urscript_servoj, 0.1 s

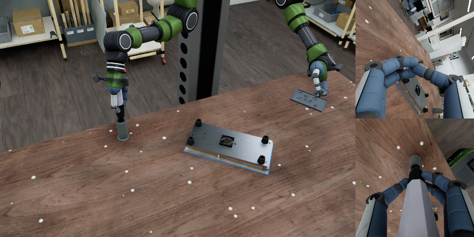R joints 76 8 94 21 -68 146, 240 -691 927, 0 0 -100, -72 69 0, 19, tips 0 -17 145, 12 20 146, -12 19 146. L joints -12 18 47 124 -75 20, 637 -74 970, 63 -75 -21, -30 -48 82, 0, tips 0 3 128, 12 -3 130, -12 -4 130. Torso joints 742. Base. Camera 1071 -1044 1683, -59 44 -68, 59 81 2
servoj([1.3220, 0.1374, 1.6419, 0.3737, -1.1801, 2.5501]) # right
rq_move(216) # right
set_thumb([0.000, -0.017, 0.145]) # right
set_index([0.012, 0.020, 0.146]) # right
set_middle([-0.012, 0.019, 0.146]) # right
servoj([-0.2023, 0.3147, 0.8153, 2.1575, -1.3069, 0.3517]) # left
rq_move(255) # left
set_thumb([0.000, 0.003, 0.128]) # left
set_index([0.012, -0.003, 0.130]) # left
set_middle([-0.012, -0.004, 0.130]) # left
set_torso([0.742])
set_base([0.000, 0.000, 0.0000])

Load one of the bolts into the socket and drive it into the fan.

servoj([1.3231, 0.1617, 1.7617, 0.3566, -1.3161, 2.6034]) # right
rq_move(246) # right
set_thumb([0.000, 0.011, 0.131]) # right
set_index([0.012, -0.003, 0.136]) # right
set_middle([-0.012, -0.006, 0.134]) # right
servoj([-0.2013, 0.3160, 0.8115, 2.1565, -1.3083, 0.3519]) # left
set_thumb([0.000, 0.002, 0.127]) # left
set_index([0.012, -0.001, 0.129]) # left
set_middle([-0.012, -0.001, 0.129]) # left
set_base([0.000, 0.000, 0.0002])
